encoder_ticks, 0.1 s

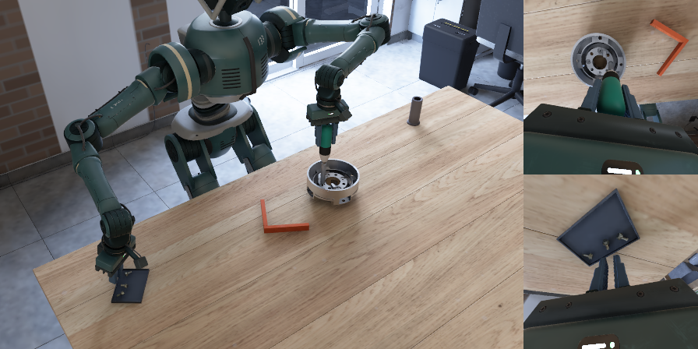R joints 22 79 -33 74 -105 88 -37, 338 -620 37, -20 -10 -97, 47 -88 0, 12. L joints 104 24 -98 101 -77 85 51, 423 53 207, -1 0 -100, -42 -91 0, 35. Torso joints 352. Base. Camera 1354 -945 1130, -61 50 -61, 64 77 -2
2304,2943,1673,2894,850,3048,1632,12,3234,2322,929,3202,1170,3019,2629,35,352,0,0,2048

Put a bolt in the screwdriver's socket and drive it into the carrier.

2303,2943,1673,2895,850,3048,1632,12,3234,2323,929,3202,1170,3019,2629,15,352,0,0,2048
